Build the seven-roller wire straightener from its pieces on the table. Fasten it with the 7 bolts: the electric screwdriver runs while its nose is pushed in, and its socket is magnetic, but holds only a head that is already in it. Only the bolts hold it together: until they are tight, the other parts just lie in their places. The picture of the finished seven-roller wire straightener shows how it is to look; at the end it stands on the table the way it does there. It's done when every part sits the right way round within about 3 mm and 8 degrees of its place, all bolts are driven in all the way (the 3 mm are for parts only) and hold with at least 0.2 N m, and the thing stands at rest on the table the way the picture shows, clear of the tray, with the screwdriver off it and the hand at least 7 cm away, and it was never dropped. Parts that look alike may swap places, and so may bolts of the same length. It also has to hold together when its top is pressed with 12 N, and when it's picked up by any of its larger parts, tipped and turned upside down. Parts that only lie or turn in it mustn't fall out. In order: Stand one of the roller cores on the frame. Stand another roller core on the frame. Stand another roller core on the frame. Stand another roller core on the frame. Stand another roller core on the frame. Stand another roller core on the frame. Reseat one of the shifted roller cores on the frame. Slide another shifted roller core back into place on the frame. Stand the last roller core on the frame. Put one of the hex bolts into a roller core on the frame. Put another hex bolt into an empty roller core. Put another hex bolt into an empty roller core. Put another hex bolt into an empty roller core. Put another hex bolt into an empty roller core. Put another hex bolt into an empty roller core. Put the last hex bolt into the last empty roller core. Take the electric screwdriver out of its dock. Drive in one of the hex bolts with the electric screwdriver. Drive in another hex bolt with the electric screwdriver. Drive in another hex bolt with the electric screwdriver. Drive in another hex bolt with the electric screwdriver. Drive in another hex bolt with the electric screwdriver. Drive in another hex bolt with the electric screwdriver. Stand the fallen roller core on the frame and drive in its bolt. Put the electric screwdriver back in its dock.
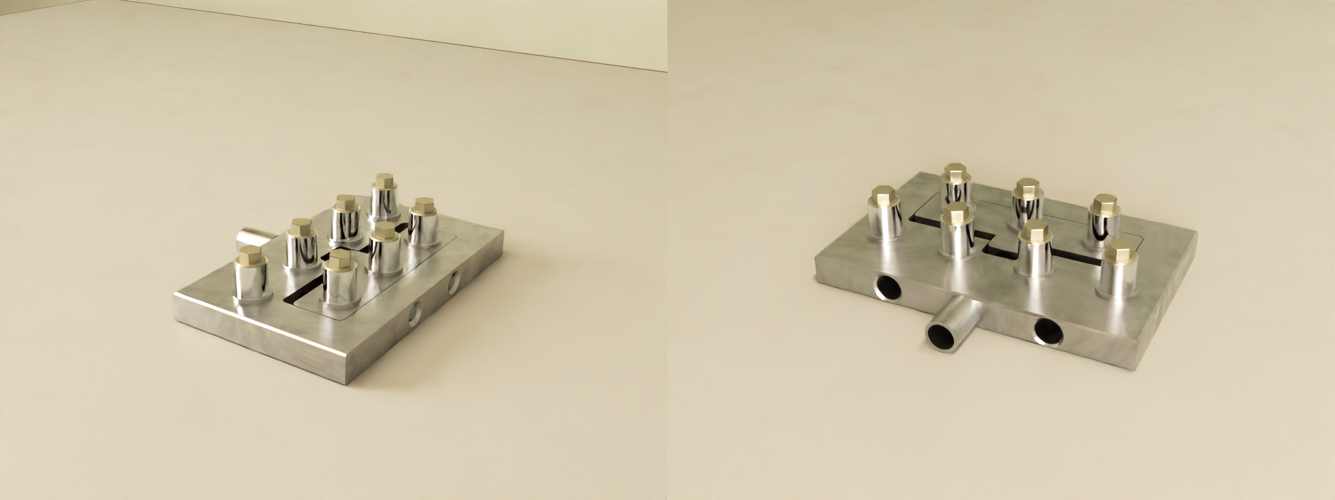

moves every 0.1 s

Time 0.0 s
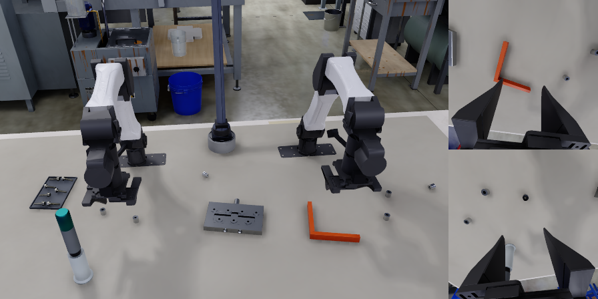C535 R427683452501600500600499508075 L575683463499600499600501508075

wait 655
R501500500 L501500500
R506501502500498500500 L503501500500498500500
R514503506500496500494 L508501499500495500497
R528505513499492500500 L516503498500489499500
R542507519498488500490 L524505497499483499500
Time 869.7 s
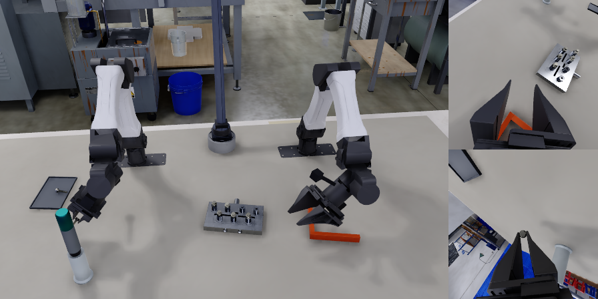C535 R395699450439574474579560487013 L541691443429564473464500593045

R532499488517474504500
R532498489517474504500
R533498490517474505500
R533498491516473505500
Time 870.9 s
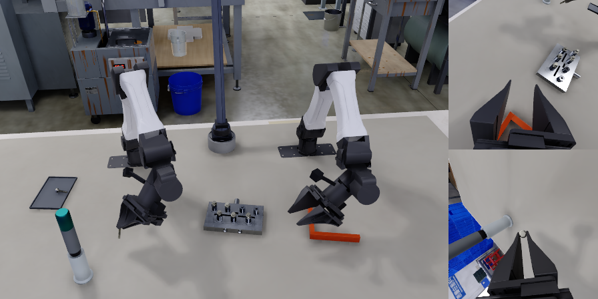C535 R428696440452579462547560565013 L541691443429564473464500593045

R537498498514473508500
R537498500514473508500
R537498502514473509500
R537498503514473509500
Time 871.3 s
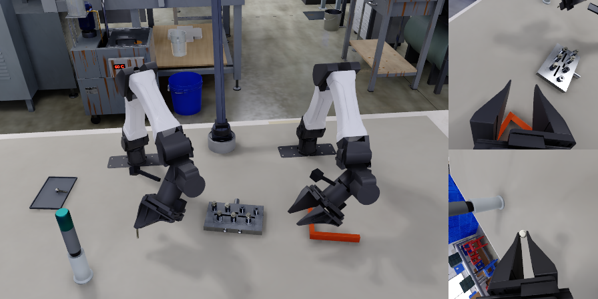C535 R439695439456580459524555580013 L541691443429564473464500593045

R537498504514473509500
R538498505514473509500
R538498506513473510500
R538498508513473510500
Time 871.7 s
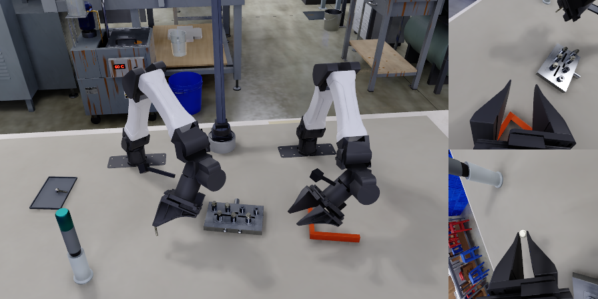C535 R451694439461581456499547588013 L541691443429564473464500593045

R537499509513473510500
R537499510513473510500
R538499511512473511500
R538499512512473511500
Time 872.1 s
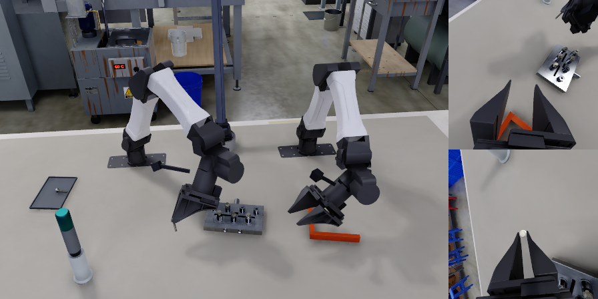C535 R463693442465582455472537589013 L541691443429564473464500593045

R538499513512473511500
R537498514511473511500
R538499515511473511500
R537499517511472512500
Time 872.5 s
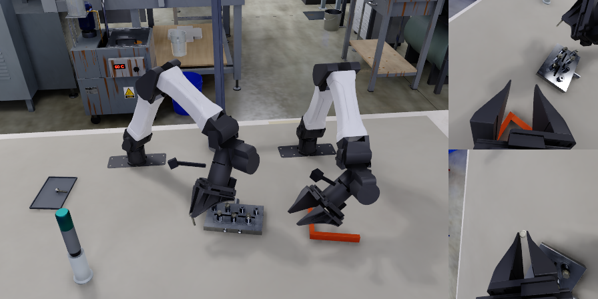C535 R474692445469583453451528582013 L541691443429564473464500593045

R537499518511472512500
R536499519511472512500
R536499520510473512500
R536500521510473512500
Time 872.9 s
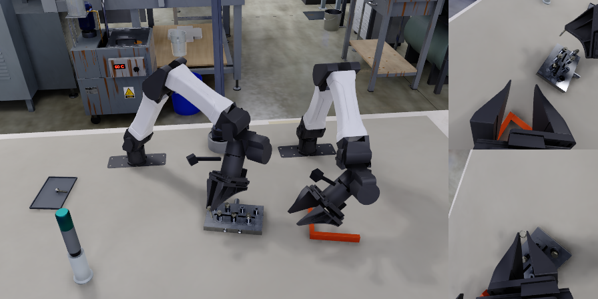C535 R487691450474584452426514566013 L541691443429564473464500593045

R535500523509473513500
R535499524509473513500
R534500525509473513500
R532500525509473513500
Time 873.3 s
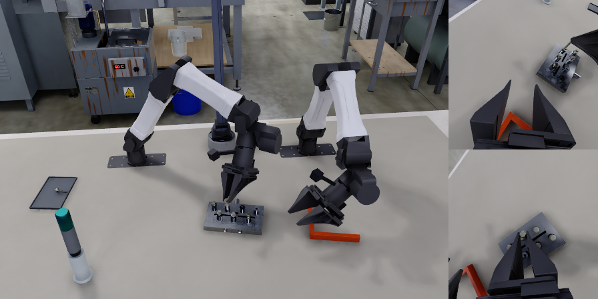C535 R498690457477584452411503546013 L541691443429564473464500593045

R530503525508474512500
R524507522507478511500
R518512518506482509500
R512514511
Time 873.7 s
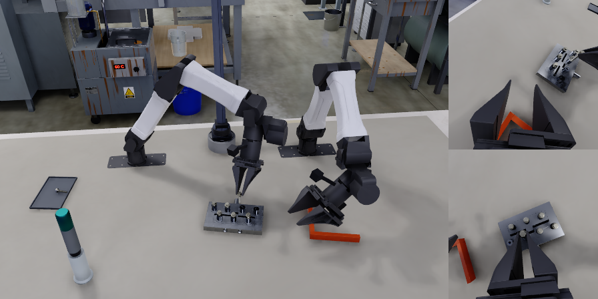C535 R506691463480585452404492525013 L541691443429564473464500593045

R507514506
R504512503502496502500
hold
hold
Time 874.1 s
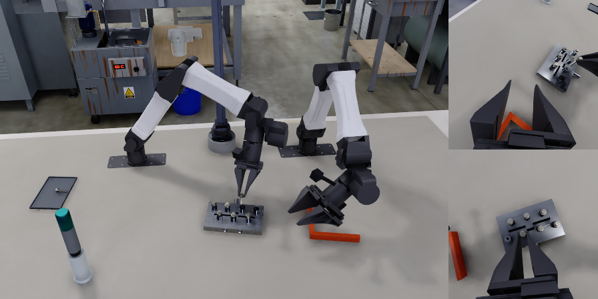C535 R507694465479585452403487520013 L541691443429564473464500593045

hold
hold
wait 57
R502504501
R503506501
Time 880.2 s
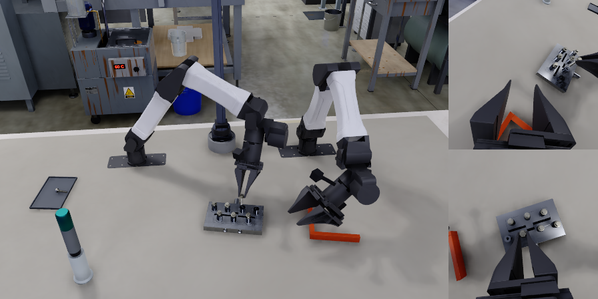C535 R508694465480585452403488519013 L541691443429564473464500593045

R504508502
R504510502
R503510503
R502509502
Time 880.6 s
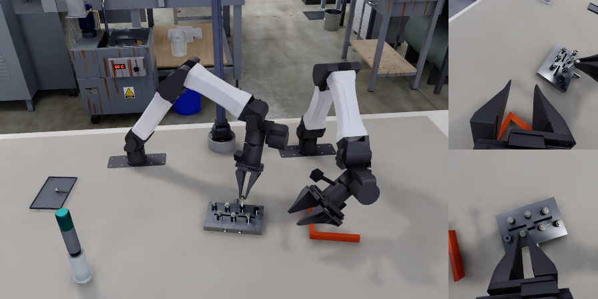C535 R508696465479585452403487519013 L541691443429564473464500593045

hold
hold
hold
hold
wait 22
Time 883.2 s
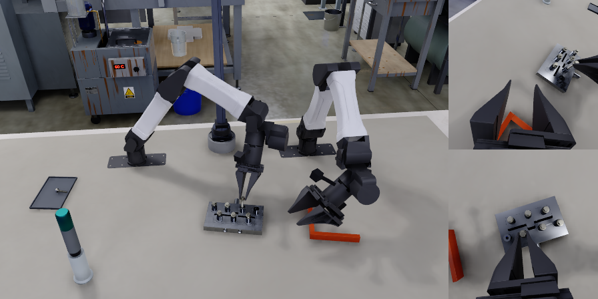C535 R508696465480585452403487519013 L541691443429564473464500593045

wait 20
R502503501
R502504501
R502505501
R502506501
hold
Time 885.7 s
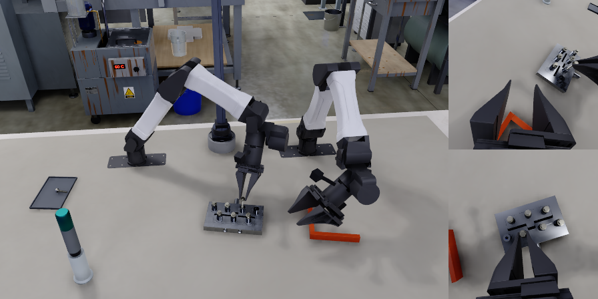C535 R509697465479585452403487519013 L541691443429564473464500593045

hold
R501504501
hold
hold
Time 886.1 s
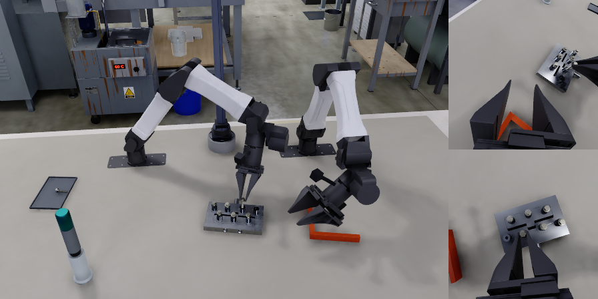C535 R509698465479585452403487519013 L541691443429564473464500593045

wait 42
R501503501
R501504500
R501506500
R501509499
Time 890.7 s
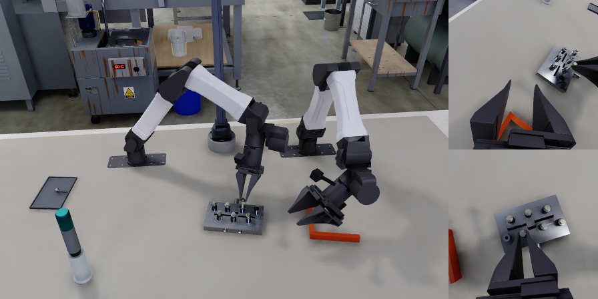C535 R509698465479585452403487519013 L541691443429564473464500593045

R501511499
R502511500
R502511501
R502510502
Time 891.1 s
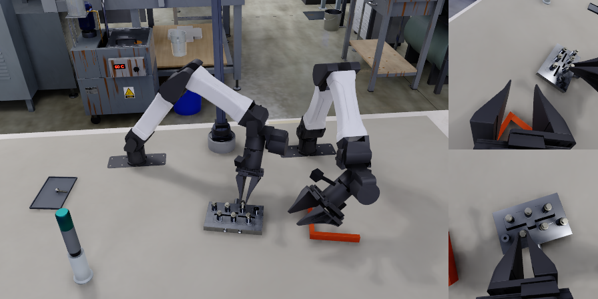C535 R508700465479585452403487519013 L541691443429564473464500593045

R501510501
R502509501
hold
hold
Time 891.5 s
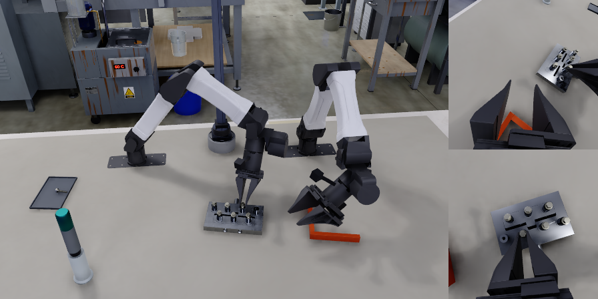C535 R509702465479585452403487519013 L541691443429564473464500593045

hold
hold
hold
hold
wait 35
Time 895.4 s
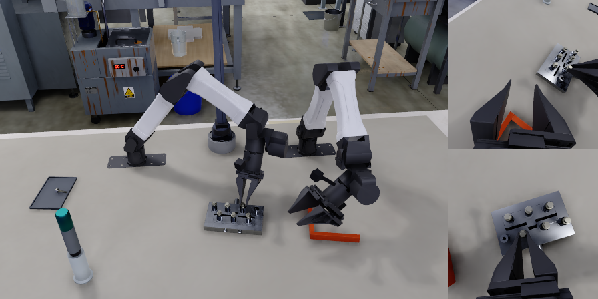C535 R509702465480585452403487519013 L541691443429564473464500593045

R500503501501500500514
R500503501501500500507
hold
hold
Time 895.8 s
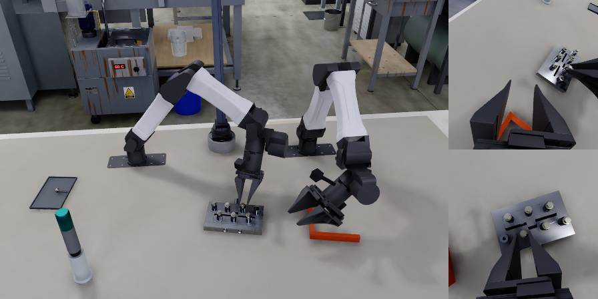C535 R509702465480585452403487519020 L541691443429564473464500593045

hold
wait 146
R501500500
R501497501
R501492501
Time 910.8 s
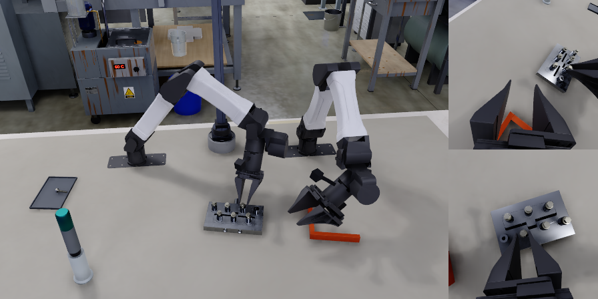C535 R509702465480585452403487519020 L541691443429564473464500593045

R499487501
R497482501501501500500
R493480499501503499500
R484482497502508498500
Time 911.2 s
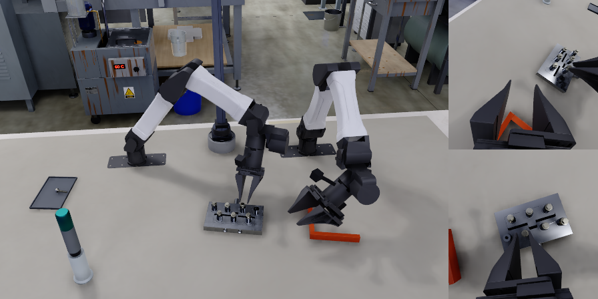C535 R509698465480585452403488519020 L541691443429564473464500593045

R474487494503514497500
R464492491503520495500
R458496490503524494500
R455500491503526493500
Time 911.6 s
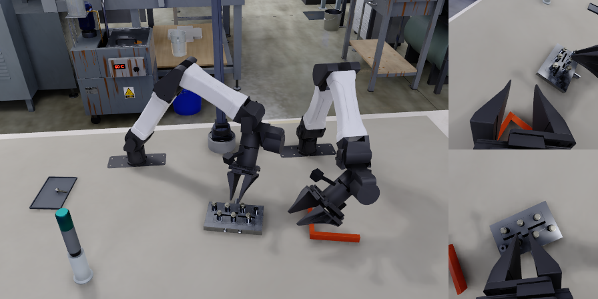C535 R501695461476587456406491533020 L541691443429564473464500593045

R454501493503528493500
R454501495502529492500
R455501496502529492500
R456501498502529492500
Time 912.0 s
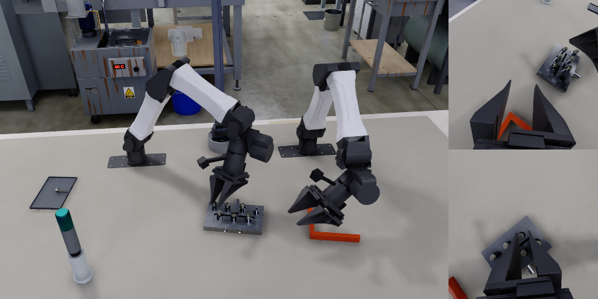C535 R487695458471589464417495556020 L541691443429564473464500593045

R457501499501529492500
R458501501501529492500
R458501503501529493500
R459500505501529493500
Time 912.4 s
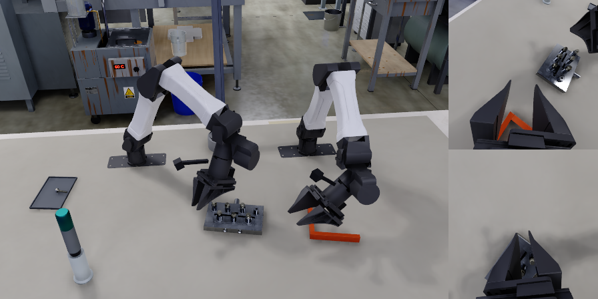C535 R474695457468591473435500576020 L541691443429564473464500593045

R459500507501530493500
R459500508501530493500
R460500510501530493500
R462500511501530494500
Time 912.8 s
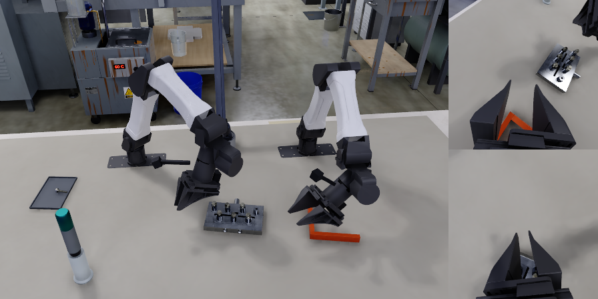C535 R461695457467593482459503591020 L541691443429564473464500593045

R463501512500529494500
R464501513500529494500
R465501515500529495500
R467500515500530495500
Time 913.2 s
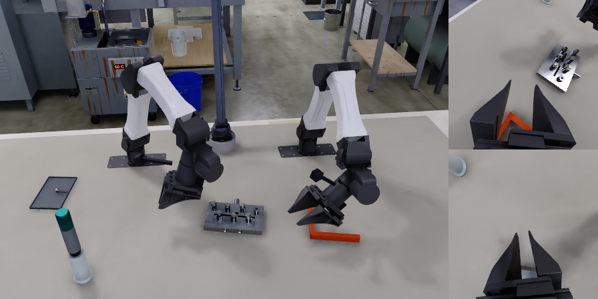C535 R449695460467594491485504599020 L541691443429564473464500593045

R469501516500530495500
R470500518500530495500
R471500519500530495500
R471500520500530496500
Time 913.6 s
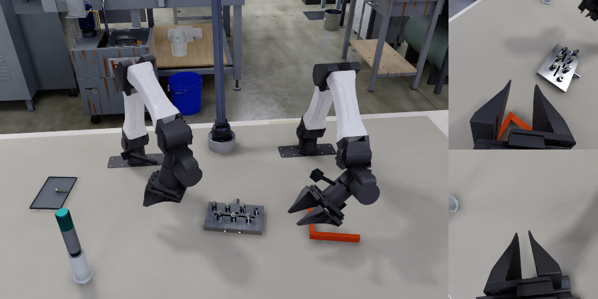C535 R439695464470595499513505599020 L541691443429564473464500593045

R472501521500530496500
R473501522500530496500
R475500522501530496500
R477500522501529496500
